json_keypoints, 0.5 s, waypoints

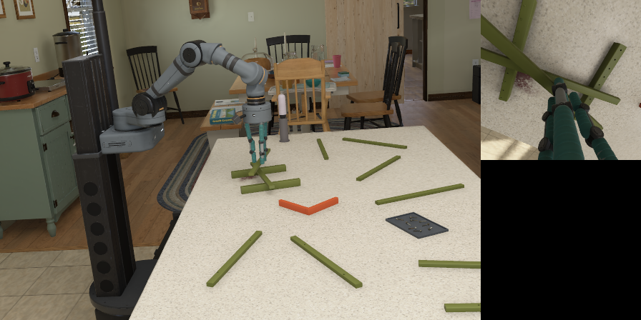R 588 -265 89, -1 -1 -100, 99 -15 -1, 27. Base. Camera 718 -2196 631, -10 96 -27, 99 8 -8
{"arm": {"points": [589.4, -264.5, 208.6, 565.1, -261.6, 88.8, 611.8, -268.9, 88.5]}, "base": [0.0, 0.0, 0.000]}

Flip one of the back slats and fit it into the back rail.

{"arm": {"points": [617.8, -281.2, 202.9, 607.9, -284.5, 82.9, 627.4, -279.8, 82.8]}}
